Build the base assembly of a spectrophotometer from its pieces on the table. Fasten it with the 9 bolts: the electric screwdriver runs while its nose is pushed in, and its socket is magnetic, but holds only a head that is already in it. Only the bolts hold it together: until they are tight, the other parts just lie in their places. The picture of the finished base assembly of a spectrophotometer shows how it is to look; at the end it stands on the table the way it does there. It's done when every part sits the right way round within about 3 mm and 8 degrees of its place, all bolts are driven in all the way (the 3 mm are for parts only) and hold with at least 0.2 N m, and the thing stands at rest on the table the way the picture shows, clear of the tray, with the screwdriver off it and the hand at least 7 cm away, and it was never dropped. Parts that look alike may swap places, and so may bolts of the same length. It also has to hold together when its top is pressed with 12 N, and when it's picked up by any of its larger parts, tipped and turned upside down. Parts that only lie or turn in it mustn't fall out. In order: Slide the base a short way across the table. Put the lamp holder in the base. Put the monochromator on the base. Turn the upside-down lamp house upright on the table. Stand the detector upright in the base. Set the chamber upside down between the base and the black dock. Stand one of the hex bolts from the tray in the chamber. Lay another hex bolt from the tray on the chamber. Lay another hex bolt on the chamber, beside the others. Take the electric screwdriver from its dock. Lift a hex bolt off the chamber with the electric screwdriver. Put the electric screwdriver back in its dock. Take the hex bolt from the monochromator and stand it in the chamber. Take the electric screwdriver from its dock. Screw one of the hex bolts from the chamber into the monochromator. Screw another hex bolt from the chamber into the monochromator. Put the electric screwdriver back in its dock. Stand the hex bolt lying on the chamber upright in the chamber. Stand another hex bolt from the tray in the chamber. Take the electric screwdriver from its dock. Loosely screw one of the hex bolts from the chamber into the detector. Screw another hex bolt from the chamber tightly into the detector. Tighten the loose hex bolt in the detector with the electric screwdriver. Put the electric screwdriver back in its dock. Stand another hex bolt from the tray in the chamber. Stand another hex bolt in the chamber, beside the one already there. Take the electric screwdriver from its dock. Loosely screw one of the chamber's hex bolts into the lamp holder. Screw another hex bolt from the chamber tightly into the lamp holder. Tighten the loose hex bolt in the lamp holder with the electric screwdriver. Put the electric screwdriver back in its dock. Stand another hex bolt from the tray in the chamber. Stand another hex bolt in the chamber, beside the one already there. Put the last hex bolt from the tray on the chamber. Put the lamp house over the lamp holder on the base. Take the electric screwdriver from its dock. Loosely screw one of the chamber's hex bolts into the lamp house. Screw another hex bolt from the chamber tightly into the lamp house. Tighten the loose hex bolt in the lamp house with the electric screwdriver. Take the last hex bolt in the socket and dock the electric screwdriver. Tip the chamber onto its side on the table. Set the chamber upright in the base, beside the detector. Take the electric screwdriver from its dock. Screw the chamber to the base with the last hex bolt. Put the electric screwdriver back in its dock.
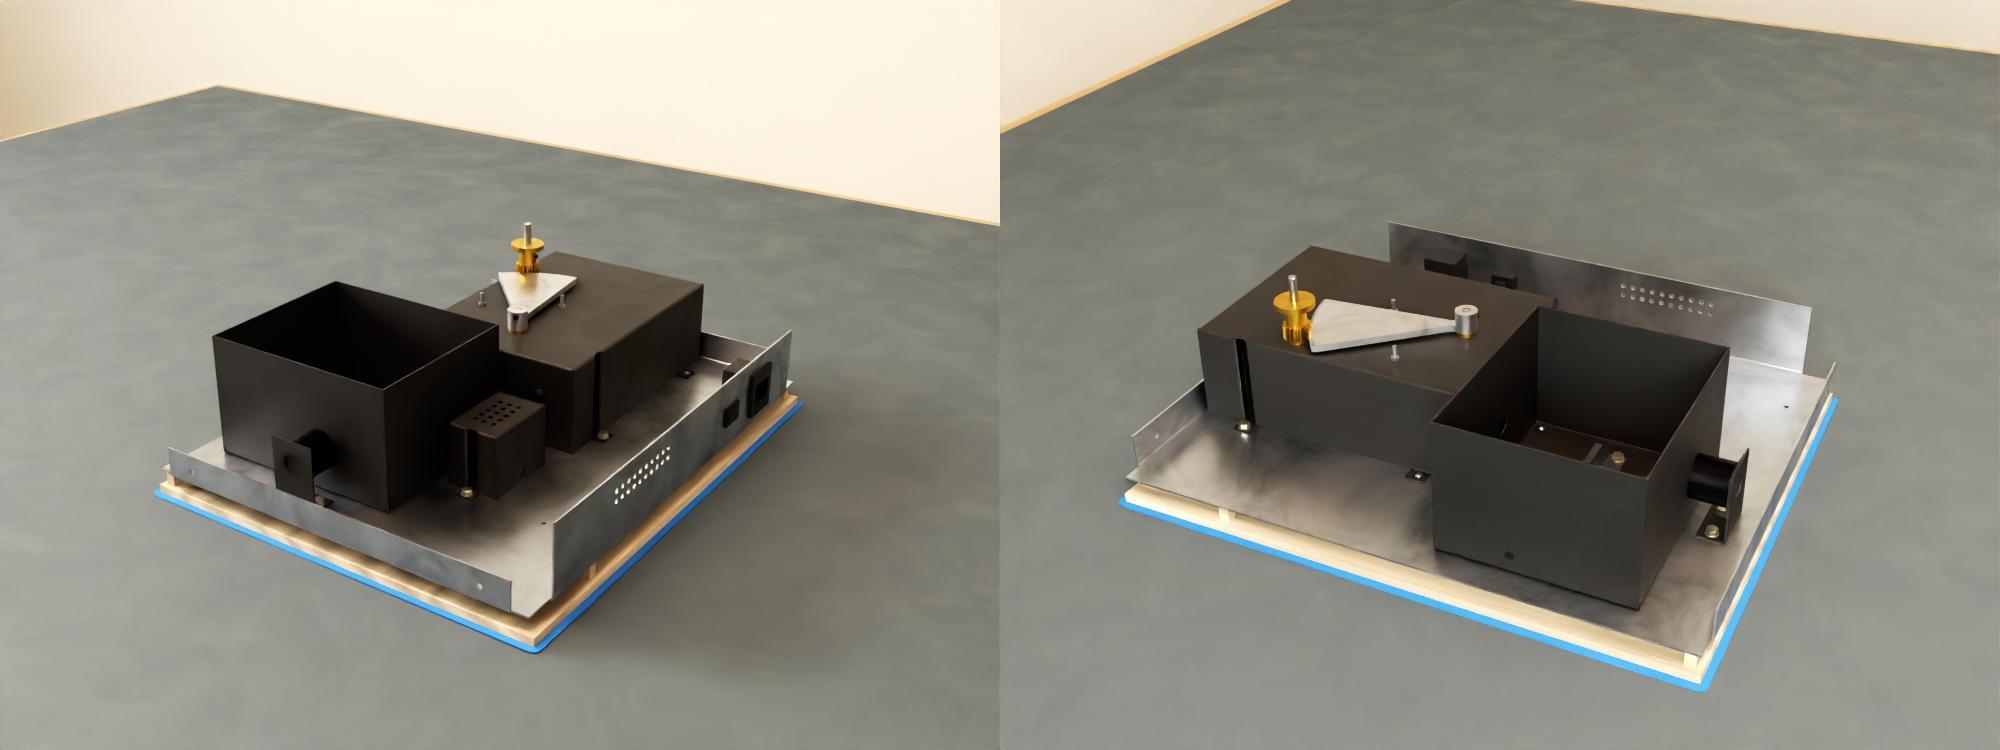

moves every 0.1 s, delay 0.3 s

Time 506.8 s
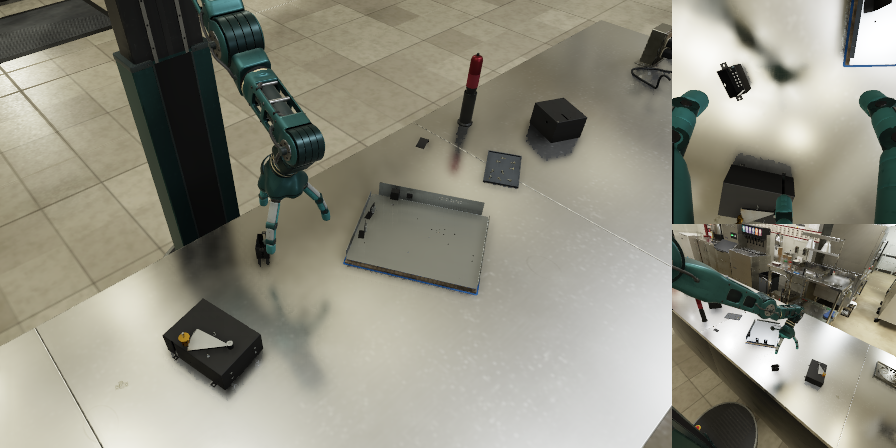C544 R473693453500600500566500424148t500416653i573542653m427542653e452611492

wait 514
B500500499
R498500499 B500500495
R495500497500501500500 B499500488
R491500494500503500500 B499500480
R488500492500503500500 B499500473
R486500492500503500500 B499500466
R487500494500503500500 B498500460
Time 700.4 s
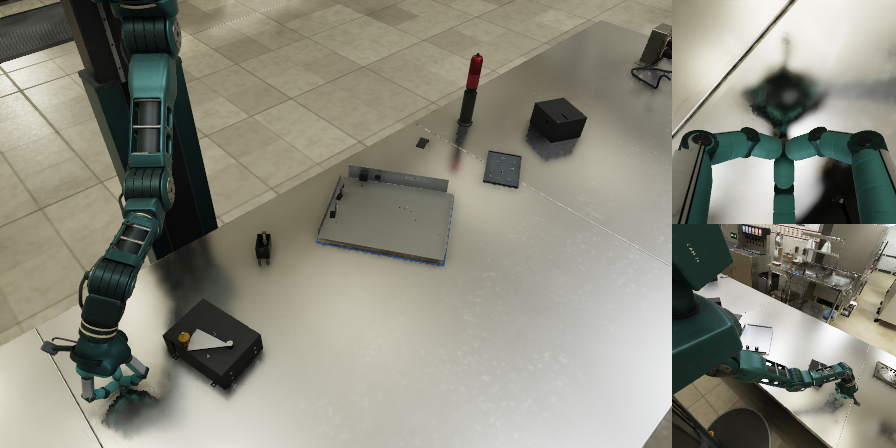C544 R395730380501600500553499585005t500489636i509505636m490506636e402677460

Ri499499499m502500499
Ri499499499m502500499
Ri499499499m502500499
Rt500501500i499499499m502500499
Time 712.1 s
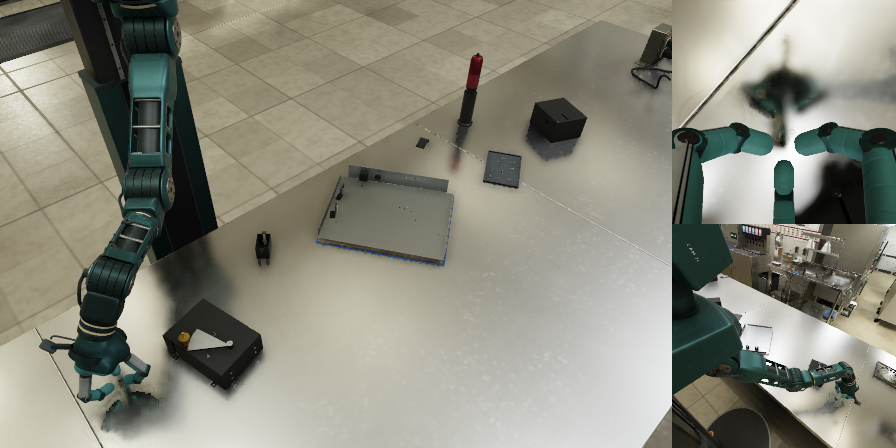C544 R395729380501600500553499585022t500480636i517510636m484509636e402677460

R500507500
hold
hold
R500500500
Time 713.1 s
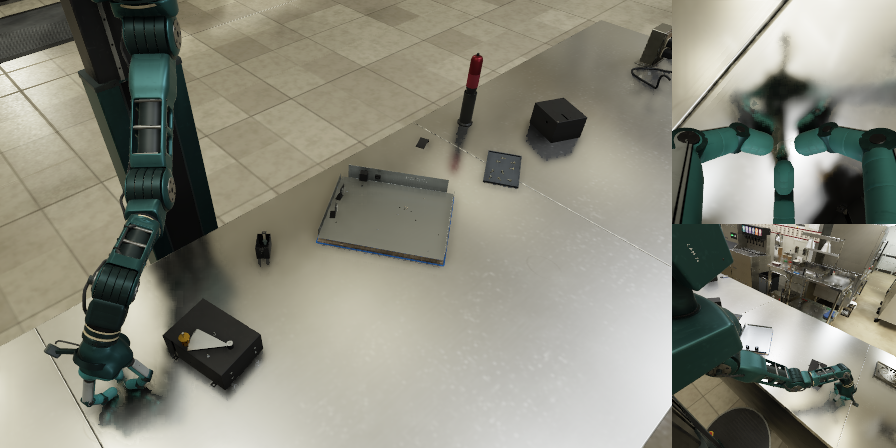C544 R395734380500600500554500584022t500480636i517510636m484509636e402678461

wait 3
Rt500502500i499499500m501500500
Rt500502499i497498498m503498498
Rt500503499i496498498m504497498
Rt500503499i496498498
Rm503498499
Rt500502499i498499499
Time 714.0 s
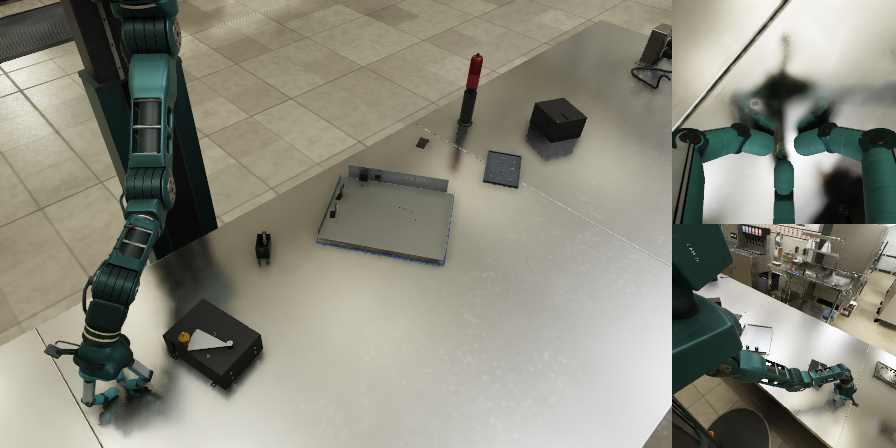C544 R395734380500600500554500584018t500482636i515509635m485508635e402678461

Ri498499500m502499500
Rt500502500i498499500m502499500
hold
Rt500502500i498499500
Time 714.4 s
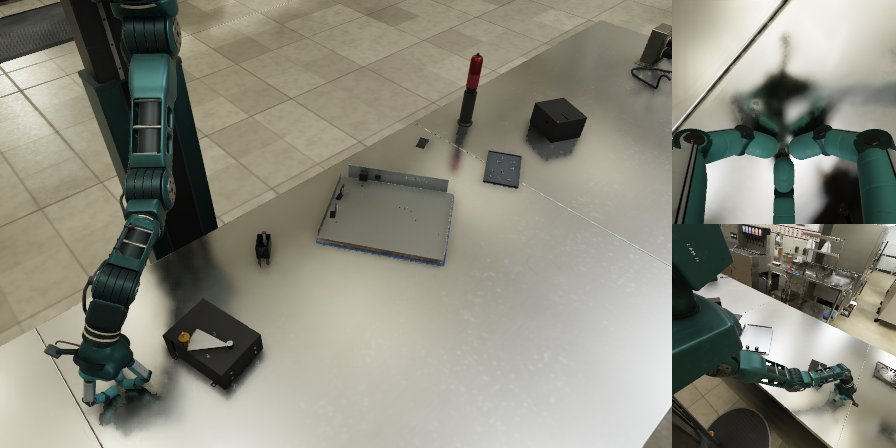C544 R395734380500600500554500584011t500485635i512507634m489506634e402678461

Rt500502500m502499500
Ri498499500
Rt500502500m502499499
Ri498499499m503498498
Rt500502499
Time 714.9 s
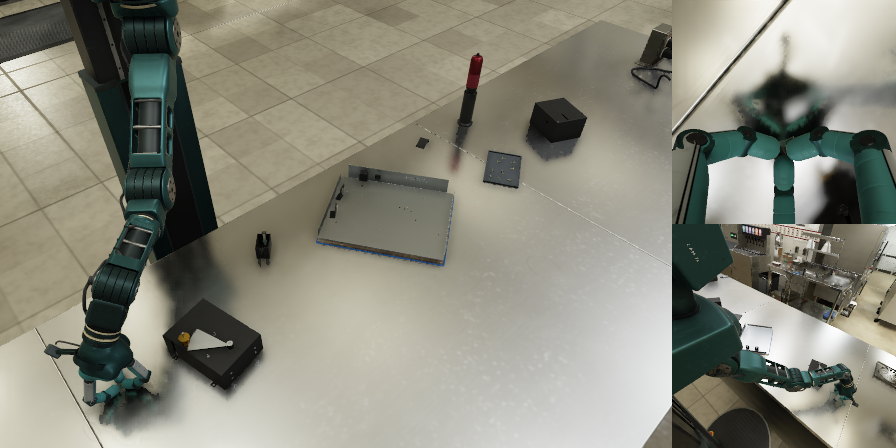C544 R395734380500600500554500584007t500487635i510506634m490506635e402678461

Ri498499499m503498499
Rt500502499
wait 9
Rm503499498
hold
hold
hold
hold
hold
hold
hold
hold
Rm503499498
Rm503499498
Rm503499498
Rm503499498
Rm503499498
Rm503499498
Rm503499498
Rm503499498
Rm503499498
Rm503499498
Ri497499499m503499499
Rm503499499
Rm503499498
Rm503499498
Rm503499498
Rm503499498
Rm503499498
Rm503499498
Rm503499498
Ri497499498m503499498
Ri497499498m503499498
Ri497499498m503499498
Ri497499498m503499498
Ri497499498m503499498
Ri497499498m503499498
R500499500i497499498m503499498
R500495500i497499498m503499498
R501489500i497499498m503499498
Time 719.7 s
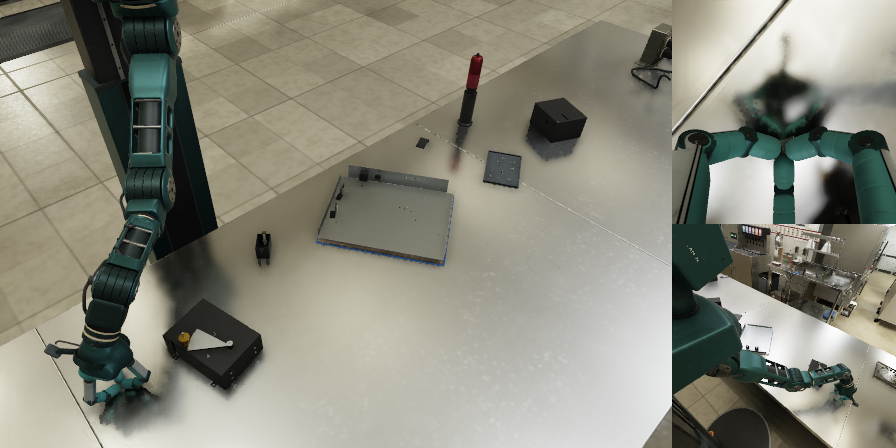C544 R395734380500600500554500584006t500487635i510506635m491505635e402678461

R502482500500501499500i497499498m503499498
R506478499500503497500i497499498m503500498
R515480498500507494500i497499498m503500498
R524485497500510491500i497499498m503500499
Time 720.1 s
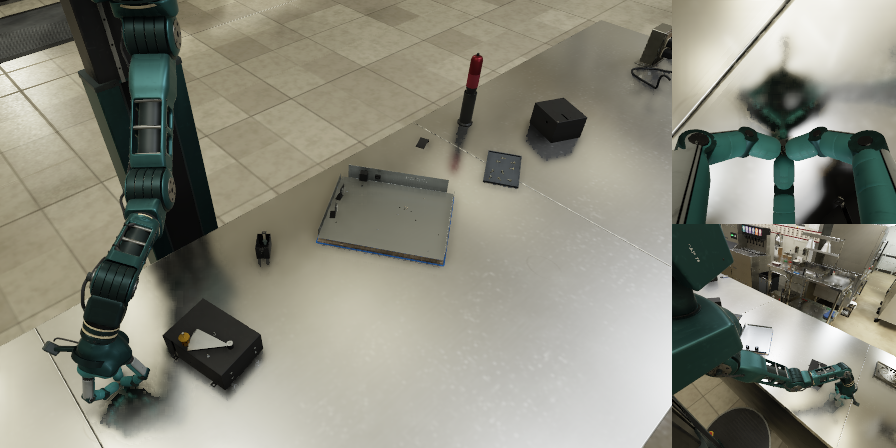C544 R395729380500600500555500584006t500487635i510505635m491505635e403678460

R528488496501512489500i497499498m503500499
R529488496501512489500i497499498m503500499
R529488497500512490500i497499498m503500498
R530490498500513490500i497499498m503500498
